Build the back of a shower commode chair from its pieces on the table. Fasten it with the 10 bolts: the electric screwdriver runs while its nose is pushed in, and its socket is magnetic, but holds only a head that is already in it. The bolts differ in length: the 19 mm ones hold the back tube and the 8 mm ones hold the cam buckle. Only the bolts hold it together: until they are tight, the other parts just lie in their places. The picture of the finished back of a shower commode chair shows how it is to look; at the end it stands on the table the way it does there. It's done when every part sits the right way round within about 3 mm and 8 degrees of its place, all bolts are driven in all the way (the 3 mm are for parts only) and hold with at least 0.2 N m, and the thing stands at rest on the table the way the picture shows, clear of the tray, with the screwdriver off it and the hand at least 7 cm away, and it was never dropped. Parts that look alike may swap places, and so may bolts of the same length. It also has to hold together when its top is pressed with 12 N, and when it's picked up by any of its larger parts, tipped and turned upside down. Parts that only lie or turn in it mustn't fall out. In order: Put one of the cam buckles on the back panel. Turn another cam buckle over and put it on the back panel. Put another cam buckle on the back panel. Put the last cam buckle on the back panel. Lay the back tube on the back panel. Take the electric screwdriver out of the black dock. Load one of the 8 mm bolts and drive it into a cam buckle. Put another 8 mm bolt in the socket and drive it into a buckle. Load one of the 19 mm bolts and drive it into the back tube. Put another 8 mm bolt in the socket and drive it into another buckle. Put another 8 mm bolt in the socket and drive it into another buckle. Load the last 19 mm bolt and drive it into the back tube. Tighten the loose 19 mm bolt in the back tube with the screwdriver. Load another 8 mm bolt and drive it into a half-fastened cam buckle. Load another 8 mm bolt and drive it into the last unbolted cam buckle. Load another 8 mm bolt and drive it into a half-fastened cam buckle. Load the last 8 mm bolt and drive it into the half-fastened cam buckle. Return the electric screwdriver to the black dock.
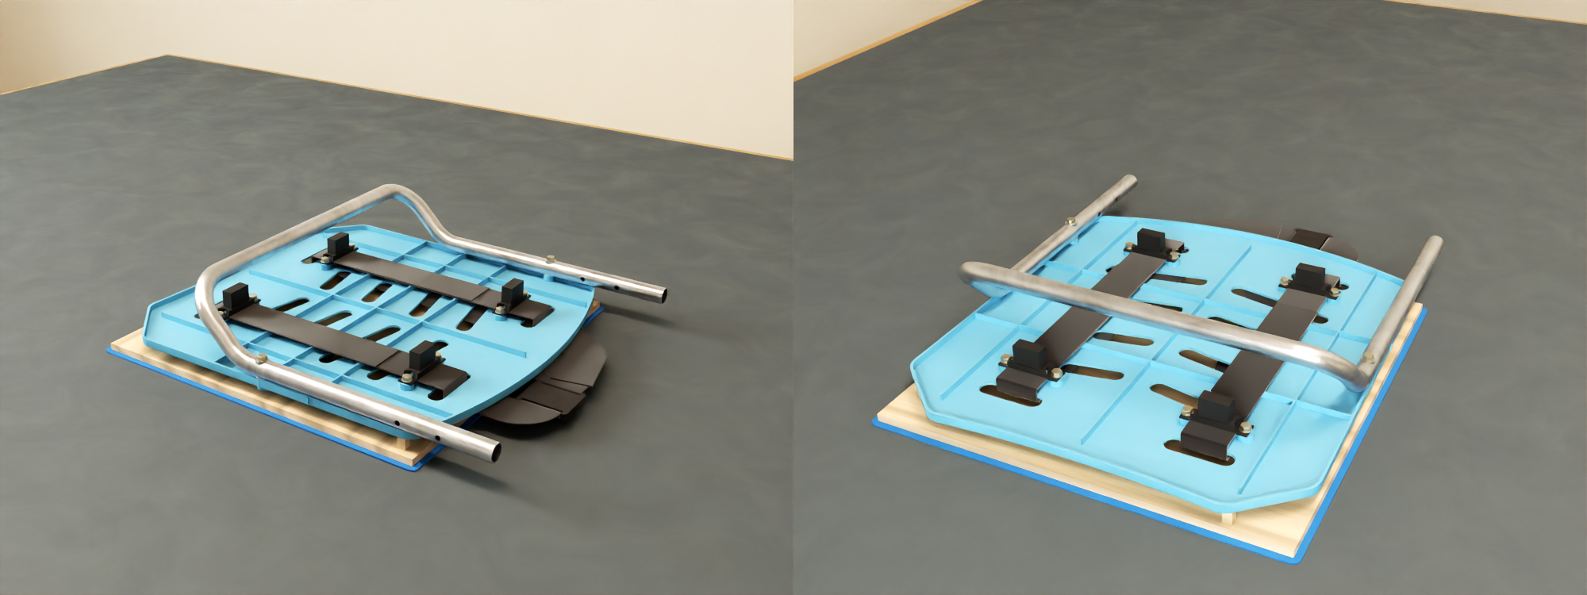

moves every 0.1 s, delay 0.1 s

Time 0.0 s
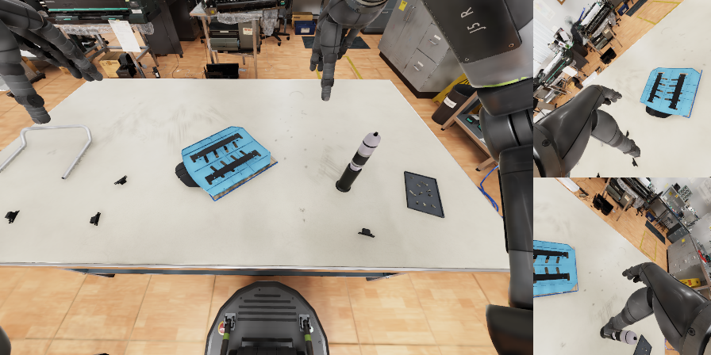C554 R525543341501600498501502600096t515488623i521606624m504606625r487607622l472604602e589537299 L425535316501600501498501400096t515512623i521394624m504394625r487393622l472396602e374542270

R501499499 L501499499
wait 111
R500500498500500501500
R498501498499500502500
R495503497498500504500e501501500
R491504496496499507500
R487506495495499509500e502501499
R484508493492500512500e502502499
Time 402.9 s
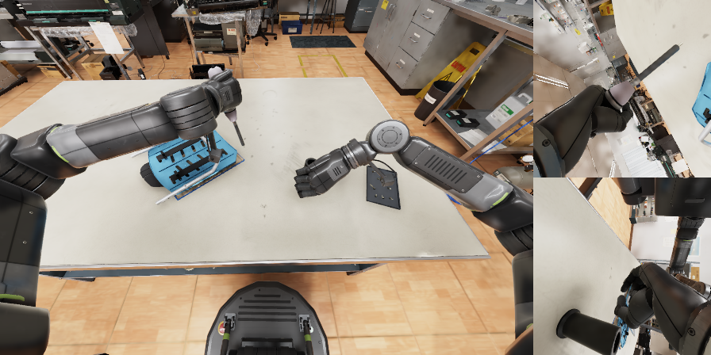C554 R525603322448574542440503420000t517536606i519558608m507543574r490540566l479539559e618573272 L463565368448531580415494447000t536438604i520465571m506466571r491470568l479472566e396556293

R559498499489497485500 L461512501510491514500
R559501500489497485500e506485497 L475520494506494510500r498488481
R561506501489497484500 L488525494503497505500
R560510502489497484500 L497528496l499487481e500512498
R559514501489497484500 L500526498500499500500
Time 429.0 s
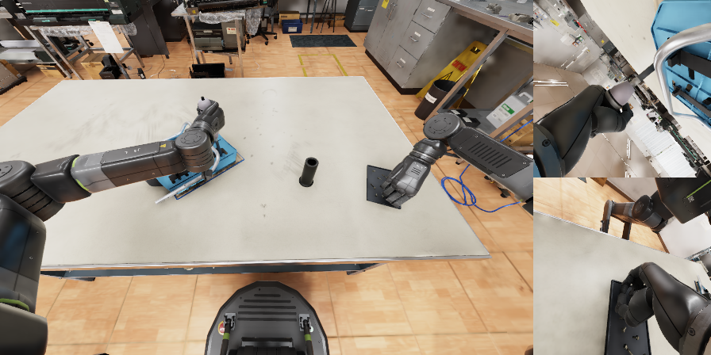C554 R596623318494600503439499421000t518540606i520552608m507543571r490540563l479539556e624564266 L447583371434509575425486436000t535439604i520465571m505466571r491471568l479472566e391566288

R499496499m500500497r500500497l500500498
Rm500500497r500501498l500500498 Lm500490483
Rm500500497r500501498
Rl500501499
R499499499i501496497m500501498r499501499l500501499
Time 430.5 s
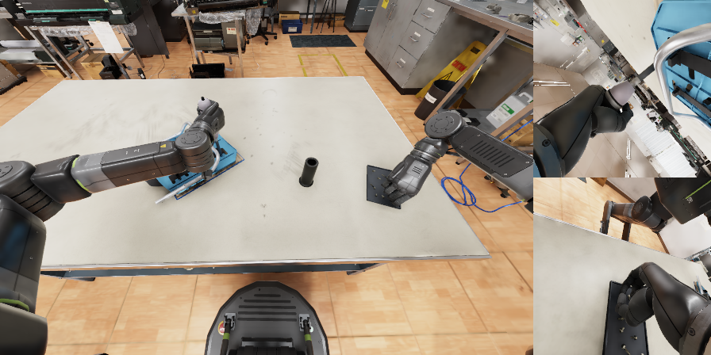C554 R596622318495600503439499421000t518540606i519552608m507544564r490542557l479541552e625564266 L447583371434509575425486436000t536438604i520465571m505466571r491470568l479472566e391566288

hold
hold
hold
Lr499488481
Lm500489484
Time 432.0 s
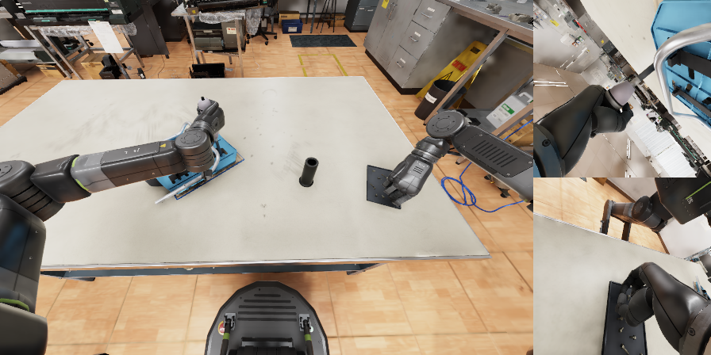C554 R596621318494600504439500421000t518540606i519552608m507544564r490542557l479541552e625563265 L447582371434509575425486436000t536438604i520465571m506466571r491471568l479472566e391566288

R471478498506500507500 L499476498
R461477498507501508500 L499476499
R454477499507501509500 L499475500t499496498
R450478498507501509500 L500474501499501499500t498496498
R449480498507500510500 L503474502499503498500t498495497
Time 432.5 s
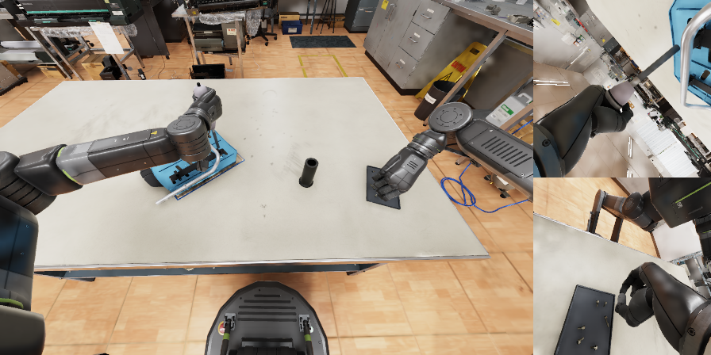C554 R580612319482597515438500421000t518540606i519552608m507544564r490542557l479541552e627562263 L447572372434509575425486436000t536438604i519465571m506466571r491471568l479472566e391561289

R448482498508500510500e498500503 L509475506498507495500l498488481
R448485499509500511500 L516478509496512491500t499497498
R447486500510500512500 L525481507494517487500
R447490501510500512500 L532489500493520486500
R446493502510501513500 L538495489493522485500e495497496
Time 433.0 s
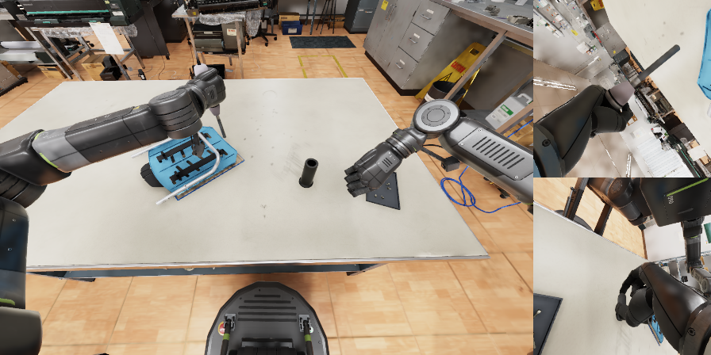C554 R552604320465589529438501421000t518540606i519552608m507544564r490542557l479541552e625564266 L457563375453522585412494453000t535438603i519465571m506466571r491471568l479472566e390556289

R447496503510501513500e492510511 L540502479494522485500
R448500503510501513500 L540507472494520486500
R447502502510500512500 L539510467494518487500
R447505501510500512500 L536510464495515489500l499488480e498509497
R447507498510500512500t500503499 L533512461495513491500r499487482
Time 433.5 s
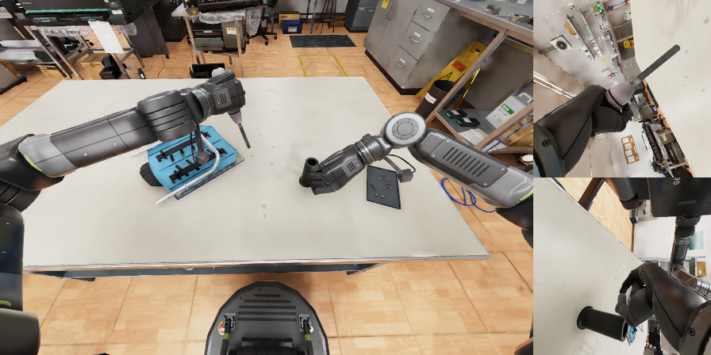C554 R526603322449575542437501422000t518540606i519552608m507544564r490542557l479541552e620570271 L476566363487536592402511482000t535438603i519465571m506466571r491471568l479472566e388559287

R448510496510501511500e485519511 L530513460496511492500i502489484
R451511494509501510500 L527514462497510493500
R460510494508500509500 L523515468497508495500
R470508495506500507500 L519516476498505497500t499497499
R485504497 L513515485
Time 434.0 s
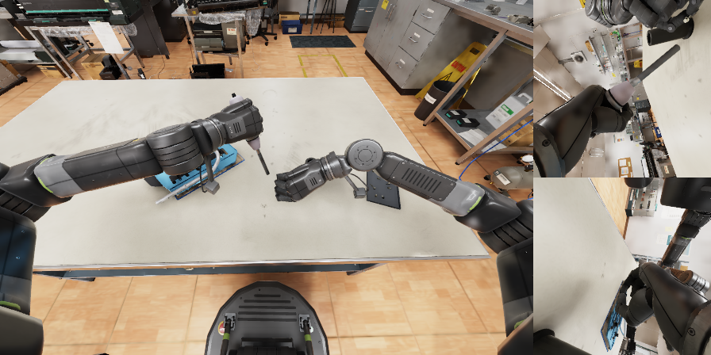C554 R505607321439560551436501423000t518540606i519552608m507544564r490542557l479541552e613579276 L489574347504541591402520496000t535438603i520465571m506466571r491470568l479472566e389566286

R495501498 L507511491499501499500
L503505495
R500499499 Lm499489484
R500498499
Ll499487481
Ri501495497
R500499499
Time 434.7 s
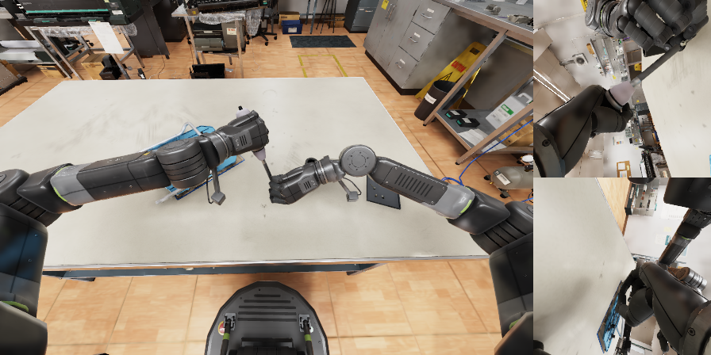C554 R504608320438559552436502423000t518540606i519552608m507544564r490542557l479541552e613580276 L491578345505541591402520496000t536438604i520465571m505466571r491470568l479472566e390569286

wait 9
Lm500489484
L500499499
L500501498
L500502498
L501502497l498488481
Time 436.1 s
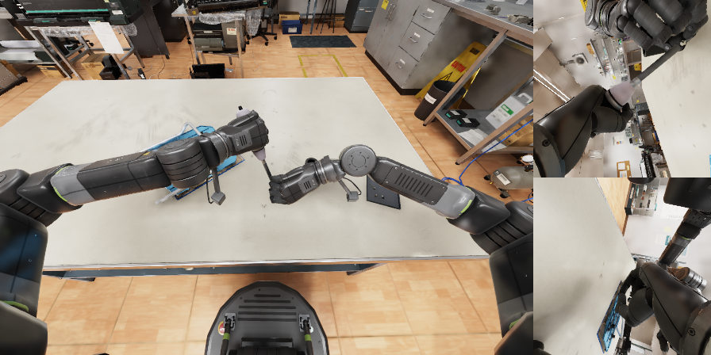C554 R504608320438559552436502423000t518540607i519552608m507544564r490542557l479541552e613580276 L491578345505541591402520496000t536438604i520465571m505466571r491470568l479472566e390570286

L501501497
L501501497
L501501498
hold
hold
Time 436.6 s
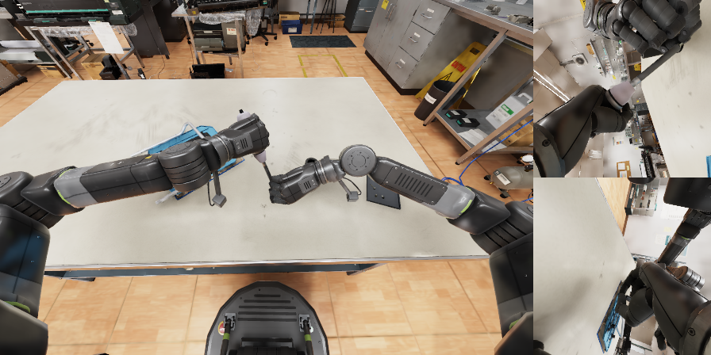C554 R504608320438559552436502423000t518540607i519552608m507544564r490542557l479541552e613580276 L492579345505541591402520496000t536438604i520465571m505466571r491470568l479472566e390571286

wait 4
Ll499487481
hold
Lr498488481
hold
hold
Li501489484
Rt501509495i502490493m500500501r500500501l500500501 L500499499
Rt502516490i504484487
Rt503521486i505480483r500501500l500501500 L500502500498500500500
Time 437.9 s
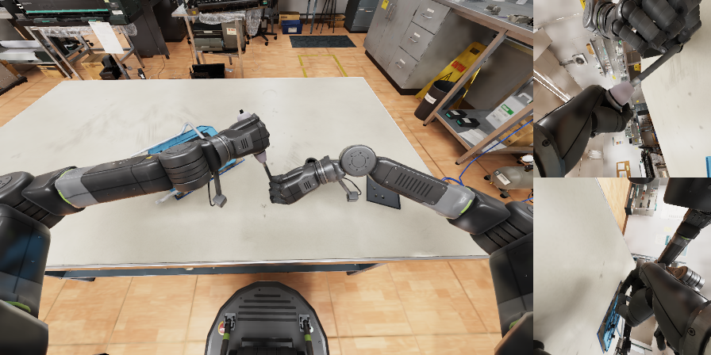C554 R504608320438559552436502423000t518540607i519552608m507544565r490542558l479541552e613580276 L492579345505541591402521496000t535438604i519465571m505466571r491471568l479472566e390571286

Rm500500499r500501498l500501499 L500506502496501499500
Rm500501498l500501498 L501509503495501498500
Ri505480482 L502511503494502498500
L502511501495501498500
L503508499
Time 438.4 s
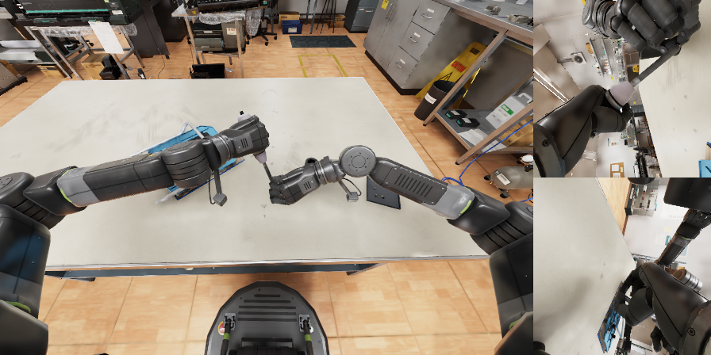C554 R504608320438559552436501423000t520541607i519552608m507545563r490543557l478542551e613580276 L492583346507546588403523496000t535438604i519465571m505466571r491471568l479472566e390571286

L502506497
Rt499520486i505479482
Lr499487482
L501501497501500501500i502489484
Ri505479481 Ll498488481
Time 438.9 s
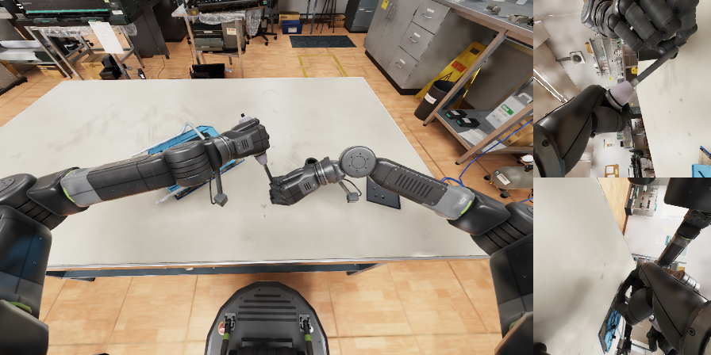C554 R504608320438559552437501423000t521543606i519551608m507545563r490543556l478542551e613580276 L492585347508549587403523496000t535438604i519465571m505466571r491471568l479472566e390572286

R499497501t500518487i504483486
Rt500516489i504484488
Rt500519486i504481485
Rt499513491i503486490m500499501l501499501 L502500497l499487481
Rt499512491i503488491r500500501 L501498497
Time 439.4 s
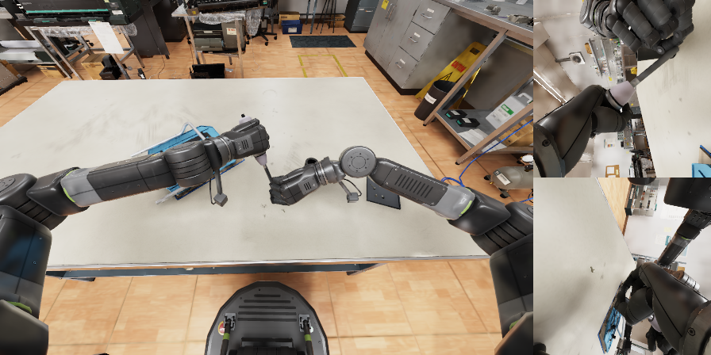C554 R504608320438559552436501423000t521543606i519551608m507545563r490543556l478542551e613580276 L492585346508549587403523497000t535438604i520465571m505466571r491471568l479472566e390571286

Rt498505495i501495495m500499505r500499504 L499494498
Rt497496499i500503499m500500505l501498505 L498490499e498492501
Rt497493500i499507500m499499508r500498507l500499504 L498488499501499500500
Rr500500504l500499503 L497487498502499501500
Rm500500505r500500503l500500502 L496486498503498501500
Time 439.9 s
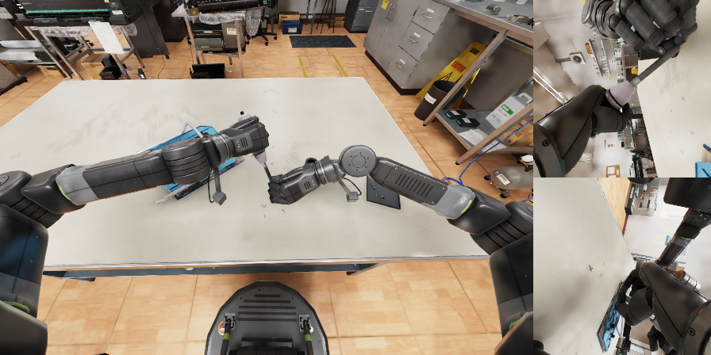C554 R504608321438559552436502423000t518539606i519556608m506543571r490541563l479540556e613580276 L492582347508548587403523496000t536438604i520465571m505466571r491471568l479472566e390569286

Rr500500502 L495486498502494503500
Rl500500502 L492486498500488506500
Rl500500502 L490484496498483508500
Rr500499501 L488481495498480509500
L488481493498479509500
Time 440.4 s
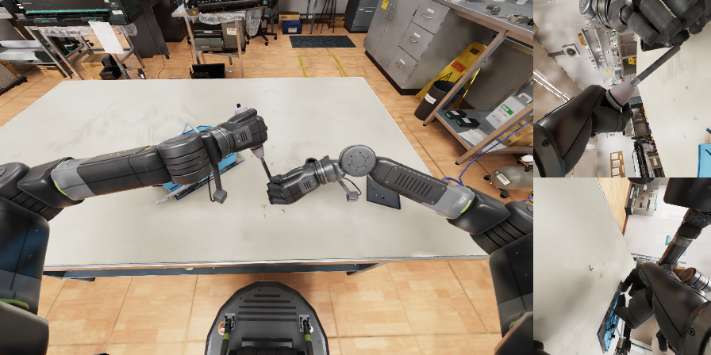C554 R504608320438559552436502423000t518536606i518558608m507544574r490541565l479539558e613580276 L488577346493546588403516484000t536438604i520465571m505466571r491471568l479472566e392566289

L489481493497479508500e527480522
L491485493497482506500
L495490495498489504500
hold
hold
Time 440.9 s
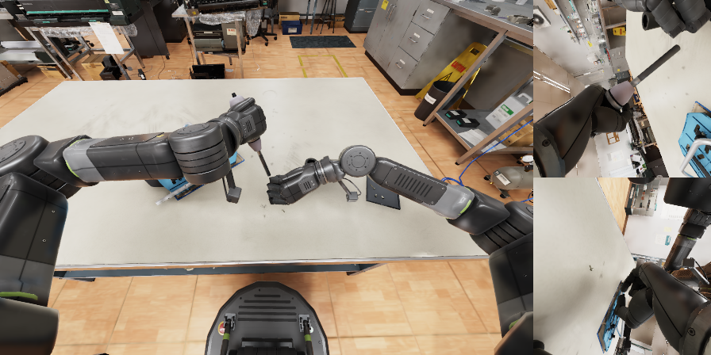C554 R504608321438559552436502423000t518536606i518558608m507544574r490540566l479539559e612580276 L483571343464546581410505457000t536438604i520465571m505466571r491471568l479472566e402560297

L499498499
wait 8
L500498499499500499500
hold
hold
hold
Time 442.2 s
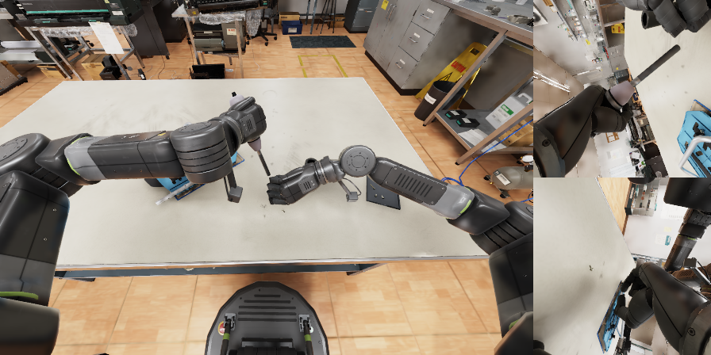C554 R504608320438559552436502423000t518536606i518558608m507544574r490540566l479539559e612580276 L482570343463547580410504456000t536438604i520465571m505466571r491471568l479472566e403559298

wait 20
R499499500499502500500 L496496498500500500500
R499497504495507499500 L487491498501499502500
R499495508491513498500 L475484498502497504500l498488481
R498493513486519498500e499485509 L462479497503496506500
R498492515483523497500 L452478496504495508500
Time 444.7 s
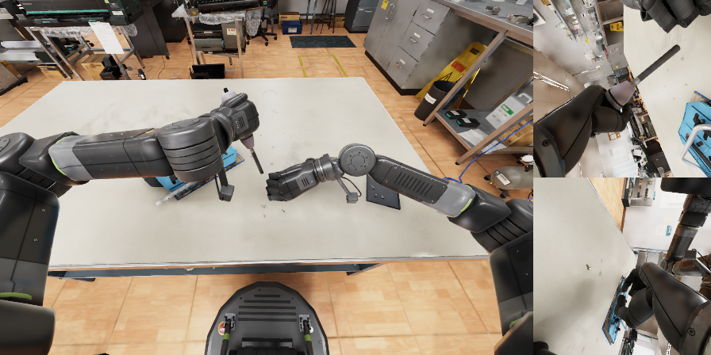C554 R504607323445564554428497430000t518536606i518558608m507544574r490540566l479539559e612579277 L476567343460543580411502454000t536438604i520465571m505466571r491471568l479472566e400558296

R498492517482525497500 L446483496505494509500
R498493517481526497500 L447489496505494509500e464492469
R498494518481526497500 L456496497504495508500
R499495518481526497500 L469499498502497506500l499487481
R499496518481526497500 L484500498501498503500
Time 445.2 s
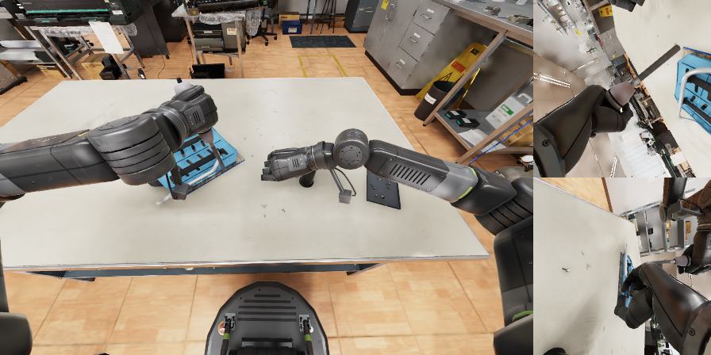C554 R505605331470582549407485468000t518536606i518558608m507544574r490540566l479539559e611570283 L454561342448531580415494447000t536438604i520465571m505466571r491471568l479472566e384553284

R500497519481526497500
R500498519482526497500
R500499519481526497500
R499500519482526497500
R499501520481526497500
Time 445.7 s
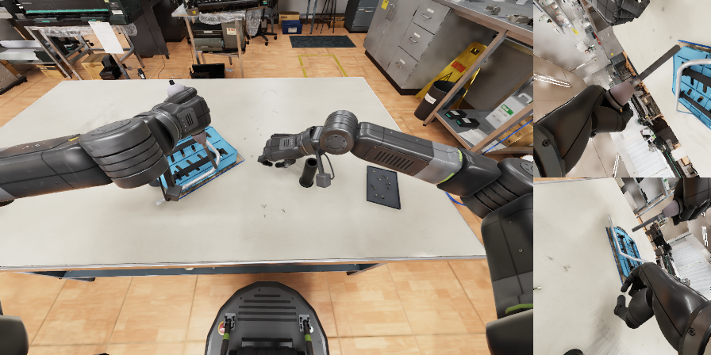C554 R505606340493596526402488518000t518536606i518558608m507544574r490540566l479539559e602565291 L451561342447529579416492446000t536438604i520465571m505466571r491471568l479472566e381554280

R500503520481526497500
R500504518482525498500
R501503515486521498500e483493511
R500502510490515498500
R501500505495508499500
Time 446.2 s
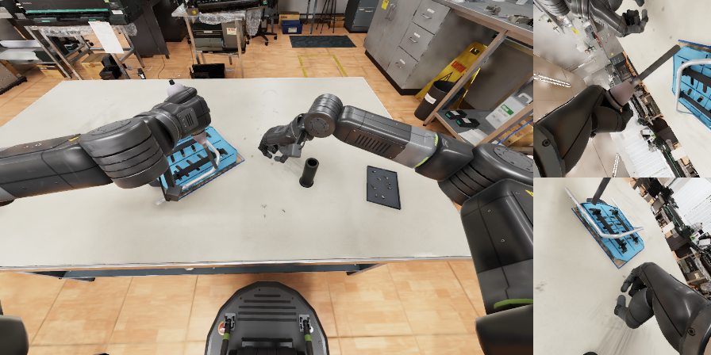C554 R505608347502600501415501553000t518536606i518558608m507544574r490540566l479539559e594563296 L451561342447529579416493446000t536438604i520465571m505466571r491471568l479472566e382554280

hold
R501499499 Lm500489485
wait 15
Ll498488481
hold
Lm500489484
hold
hold
hold
hold
hold
hold
Ll499487481
hold
hold
hold
hold
hold
hold
hold
hold
hold
hold
Lm499489484
hold
hold
hold
hold
hold
hold
R501499498500499500500 Lm500489484
R501498493500494500500
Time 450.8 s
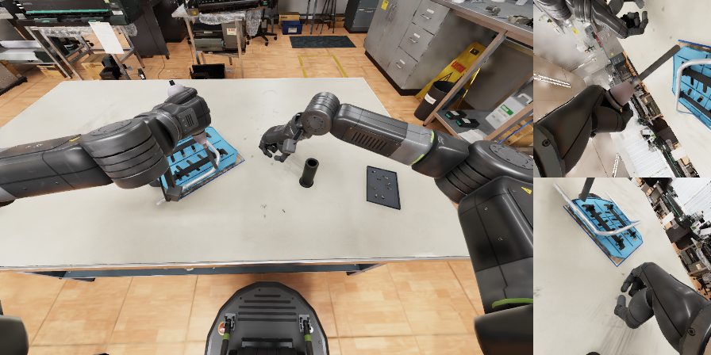C554 R505608347502600500416502555000t518536606i518558608m507544574r490540566l479539559e594563297 L451561342447529579416493446000t536438604i520465571m505466571r491471568l479472566e382554280

R502497487500487500500
R502497478501478500500 Ll498488481
R503498472501471501500
R503500468502467501500
R503502467501465501500
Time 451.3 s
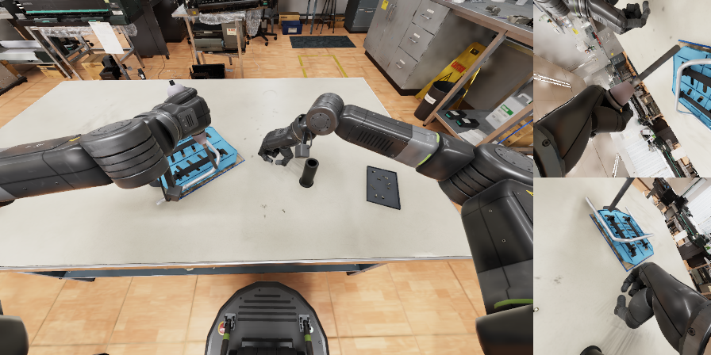C554 R506608340502600501405502532000t518536606i518558608m507544574r490540566l479539559e596564295 L451561342447529579416493446000t536438604i520465571m505466571r491471568l479472566e382554280

R503505467501465501500
R503508468501466501500e499509499
R503511468501466501500
R503513467501465501500
R503515467501465501500 Ll499487481
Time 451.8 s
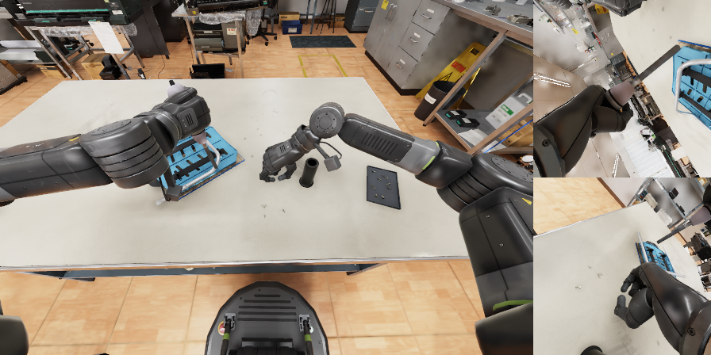C554 R507611324499600504404500471000t518536606i518558608m507544574r490540566l479539559e596569294 L451561342447529579416493446000t536438604i520465571m505466571r491471568l479472566e381553280

R503517469501467501500
R502518477501476501500
R502517486500486500500e495507501
R501512494500494500500
hold
